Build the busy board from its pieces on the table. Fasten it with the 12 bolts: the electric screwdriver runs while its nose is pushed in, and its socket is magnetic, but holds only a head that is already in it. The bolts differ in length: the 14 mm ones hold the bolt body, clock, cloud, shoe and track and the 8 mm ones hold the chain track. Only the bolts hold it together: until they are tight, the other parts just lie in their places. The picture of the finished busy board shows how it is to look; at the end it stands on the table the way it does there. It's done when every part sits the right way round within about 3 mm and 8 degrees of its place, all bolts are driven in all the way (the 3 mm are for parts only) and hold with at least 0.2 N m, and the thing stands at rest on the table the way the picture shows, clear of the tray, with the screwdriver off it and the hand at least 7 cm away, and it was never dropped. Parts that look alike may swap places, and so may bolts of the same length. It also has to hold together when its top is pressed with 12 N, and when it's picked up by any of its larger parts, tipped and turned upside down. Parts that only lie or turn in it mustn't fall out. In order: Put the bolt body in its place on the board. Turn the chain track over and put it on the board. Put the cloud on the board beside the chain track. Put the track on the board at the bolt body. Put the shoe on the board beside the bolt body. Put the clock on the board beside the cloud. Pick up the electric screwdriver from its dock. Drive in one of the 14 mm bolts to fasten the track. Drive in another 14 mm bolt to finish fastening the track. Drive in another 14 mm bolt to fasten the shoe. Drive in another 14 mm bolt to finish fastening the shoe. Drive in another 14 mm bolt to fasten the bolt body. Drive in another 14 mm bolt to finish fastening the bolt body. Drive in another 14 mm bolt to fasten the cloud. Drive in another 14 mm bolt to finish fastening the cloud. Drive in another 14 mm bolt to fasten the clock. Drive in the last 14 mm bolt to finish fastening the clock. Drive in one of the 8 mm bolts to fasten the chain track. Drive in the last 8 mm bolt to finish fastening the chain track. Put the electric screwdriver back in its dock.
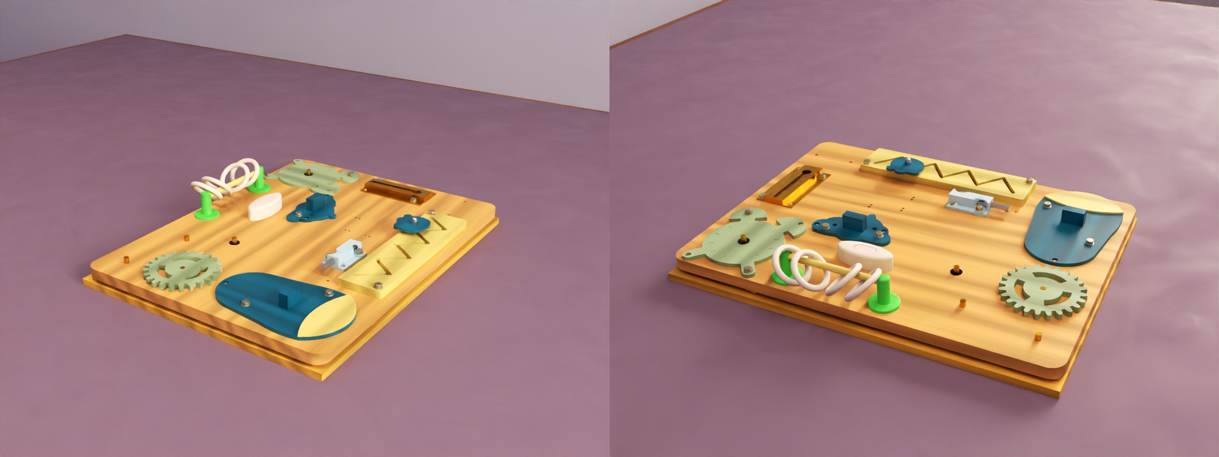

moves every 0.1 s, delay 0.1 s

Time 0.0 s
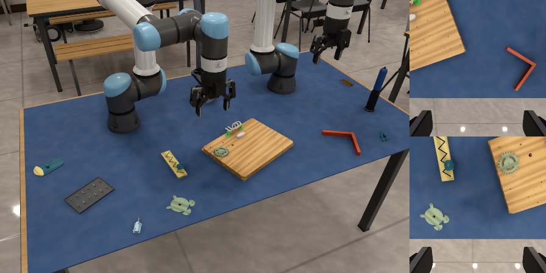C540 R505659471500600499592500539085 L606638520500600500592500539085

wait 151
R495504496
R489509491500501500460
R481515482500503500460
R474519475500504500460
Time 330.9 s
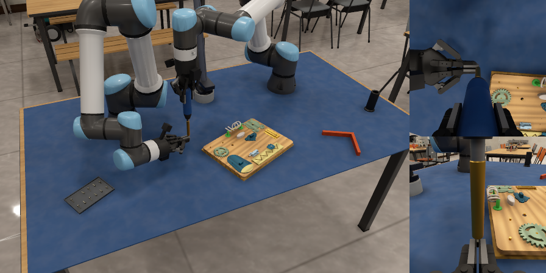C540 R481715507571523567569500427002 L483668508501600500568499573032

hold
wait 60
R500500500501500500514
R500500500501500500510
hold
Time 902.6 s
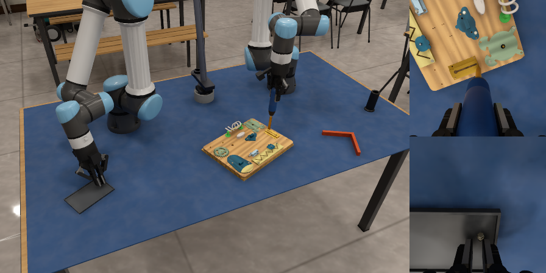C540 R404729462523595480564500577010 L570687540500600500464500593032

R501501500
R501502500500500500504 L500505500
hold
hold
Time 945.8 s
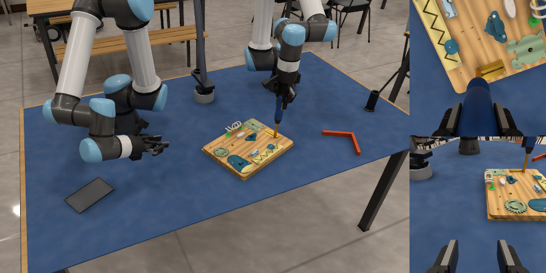C540 R460702487567539563568500427040 L574687526499600501464499593032

hold
hold
hold
L500505500
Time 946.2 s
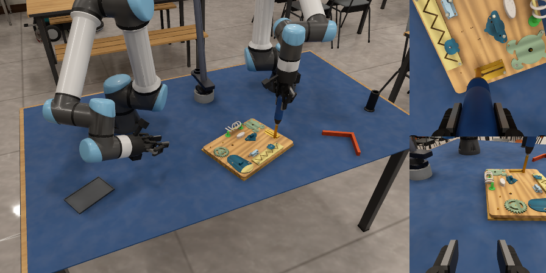C540 R460702487567539563568500427040 L574687526500600500464500593032

hold
hold
hold
hold
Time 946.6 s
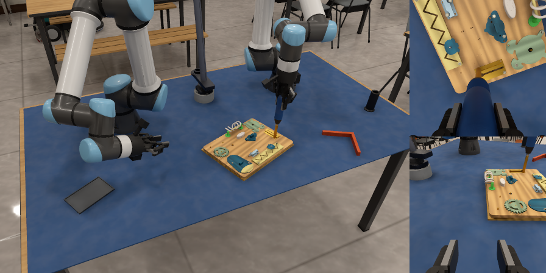C540 R460702487567539563568500427040 L574687526499600501464499593032

hold
hold
hold
hold
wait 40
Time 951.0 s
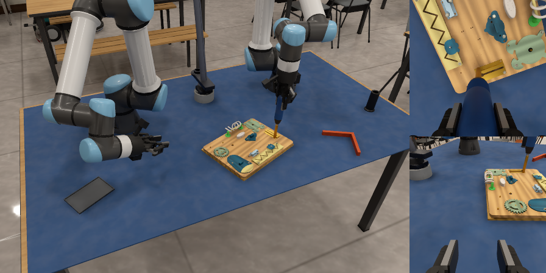C540 R460702487567539563568500427040 L574687526499600501464499593032

hold
hold
hold
hold
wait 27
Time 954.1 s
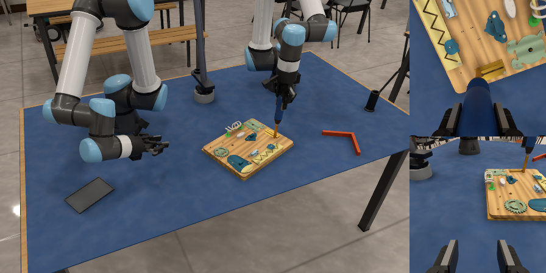C540 R460702487567539563568500427040 L574687526499600500464499593032

hold
hold
hold
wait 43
L500500501
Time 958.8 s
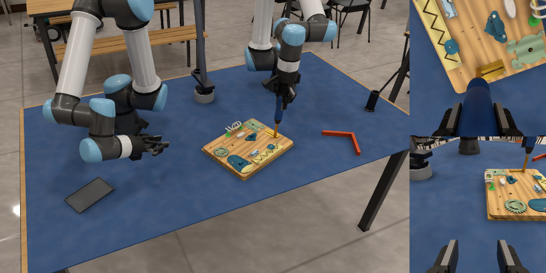C540 R460702487567539563568500427040 L574687526499600500464499593032

L500493500
L504482503
L511469508500501500500
L521464513500503499500
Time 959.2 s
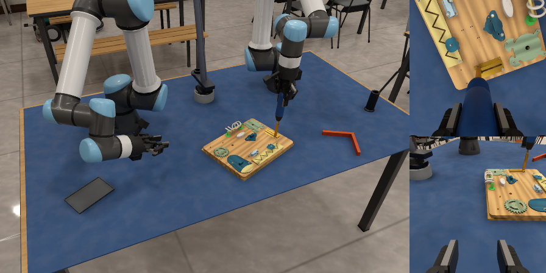C540 R460702487567539563568500427040 L576679527499600500465500594032

L532470518500504499500
L541476521500505500500
L545481521501505500500
L545485521501505499500
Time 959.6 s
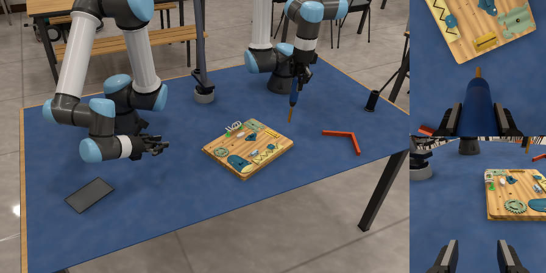C540 R460702487567539563568500427040 L591669534499600499470500596032

L547486521501506499500
L549487521501506499500
L549488521501505499500
L549490521501505499500
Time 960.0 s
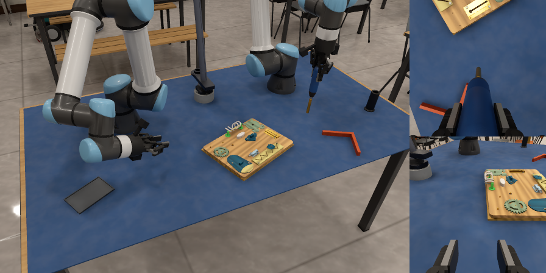C540 R460702487567539563568500427040 L611664543499600500478500598032

L550491523500506499500
L550492524500506500500
L548491522501505499500
L548491524501505499500
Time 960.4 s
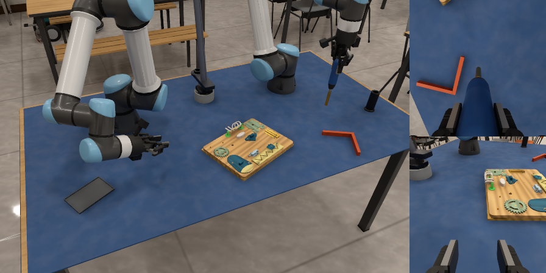C540 R460702487567539563568500427040 L633660552499600499487501599032

L547491525501505499500
L546492525501505499500
L548493525501506499500
L550494527500506500500
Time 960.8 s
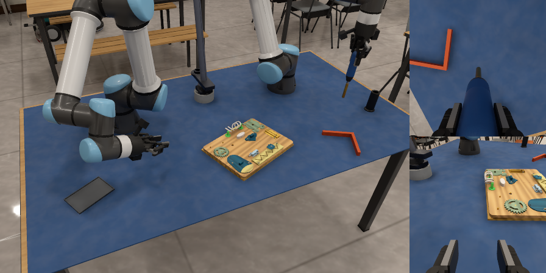C540 R460702487567539563568500427040 L654657563500600500495500600032

L547496528500505500500
L545497527501505499500
L546497528501505499500
L546498528501505499500
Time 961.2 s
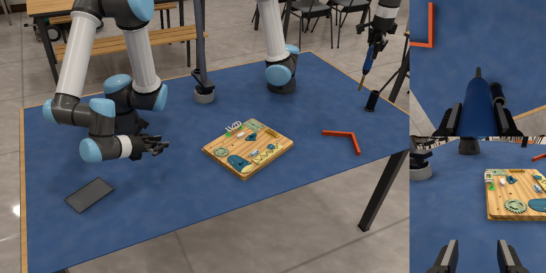C540 R460702487567539563568500427040 L674656574499600500503500600032

L547499529500506499500
L546506527500505500500
L542515523500503500500
L528530514501502499500
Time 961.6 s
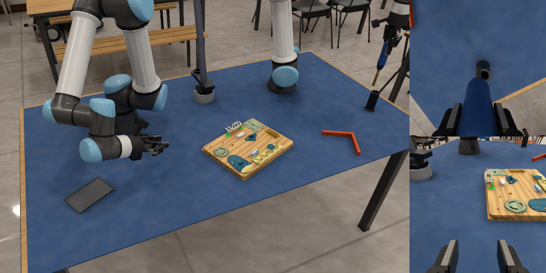C540 R460702487567539563568500427040 L695657586499600499511501599032

L509544504
L499549499
R500500500 L497546498
L499535498
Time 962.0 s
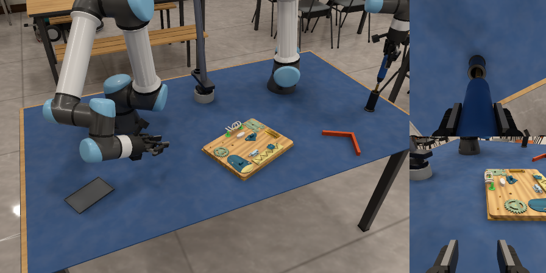C540 R460702487567540563568500427040 L700676588500600500512500599032

L500523499
L500512500
L499507499
L499504499
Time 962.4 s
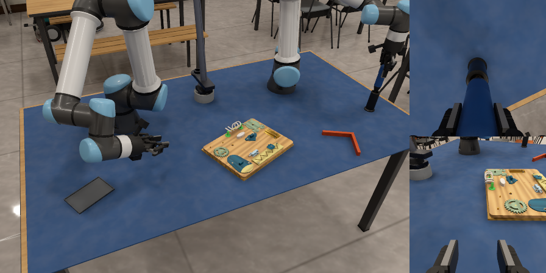C540 R460702487567540563568500427040 L700685588500600500512500599032

hold
hold
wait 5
L500501500
L501503499
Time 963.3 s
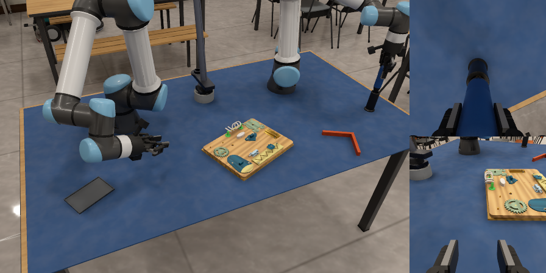C540 R460702487567539563568500427040 L699687587500600500512500599032

L501504499
L500503500
L500503500
L500504500
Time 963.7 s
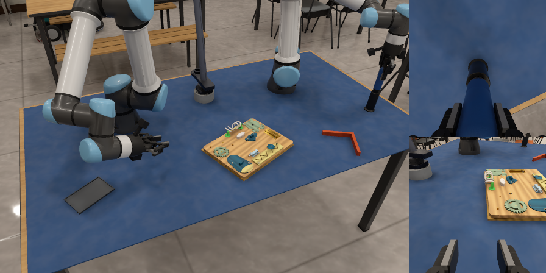C540 R460702487567539563568500427040 L699688587500600500512500599032

hold
hold
L500500500
hold
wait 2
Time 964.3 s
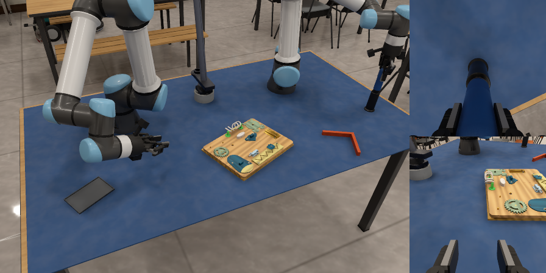C540 R460702487567539563568500427040 L700689587500600500512500599032

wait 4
L500501500500500501528
hold
L500500500500500500500
hold
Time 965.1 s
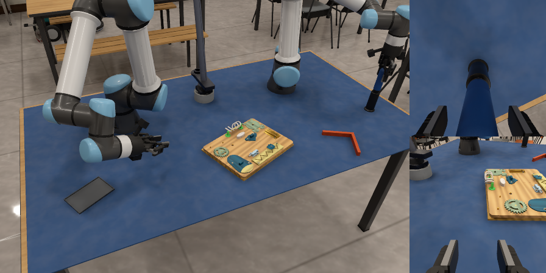C540 R460702487567539563568500427040 L700690587500600500512500599060

L500496501
L500488502
L500476502
L502465501
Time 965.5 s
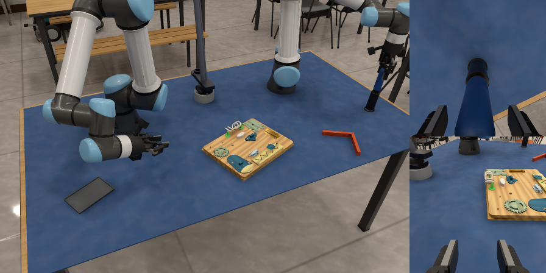C540 R460702487567539563568500427040 L700686588500600500512500599060

L503458500
L501457499
L500464500
L499474500
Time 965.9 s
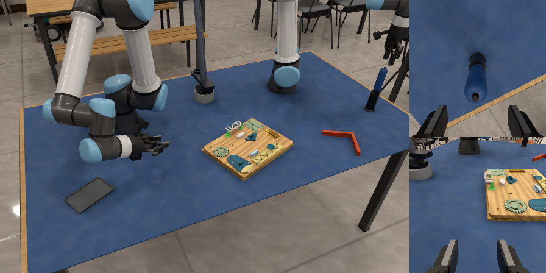C540 R460702487567539563568500427040 L700668588500600500512500599060

L499485500
L500494500
hold
L500500500
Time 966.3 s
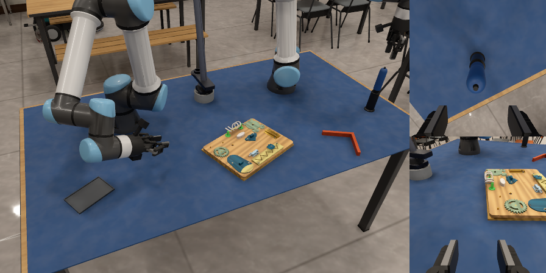C540 R460702487567539563568500427040 L700662588500600500512500599060

hold
hold
hold
hold
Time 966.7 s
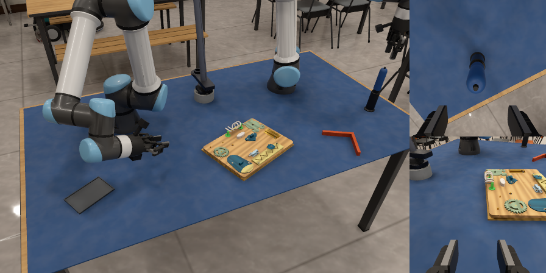C540 R460702487567539563568500427040 L700662588500600500512500599060

hold
hold
hold
hold
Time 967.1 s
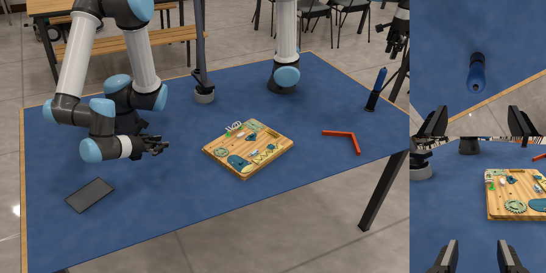C540 R460702487567539563568500427040 L700662588500600500512500599060

done
